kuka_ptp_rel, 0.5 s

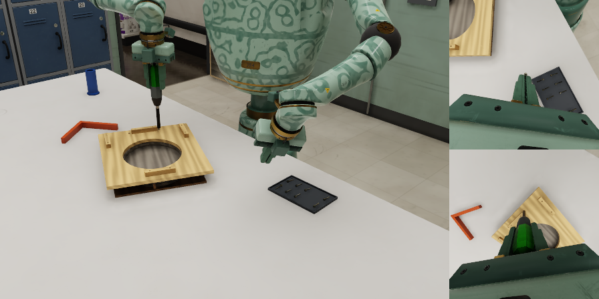R joints 74 57 -89 130 103 -103 97, 338 -221 949, -1 0 -100, -15 99 0, 30. L joints 65 31 -78 63 130 -97 82, 479 171 862, -33 -41 -85, -50 84 -21, 2. Torso joints 379. Base. Camera 1433 482 1402, -81 -36 -46, -40 91 0

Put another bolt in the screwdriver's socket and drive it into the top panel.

R: PTP_REL {A1 -0.11, A2 0.02, A3 -0.05, A4 0.02, A5 -0.18, A6 0.08, A7 -0.01}
R: GRIP(15.5)
L: PTP_REL {A1 1.58, A2 -4.43, A3 -0.71, A4 -7.68, A5 12.76, A6 -4.86, A7 13.59}
L: GRIP(0.0)
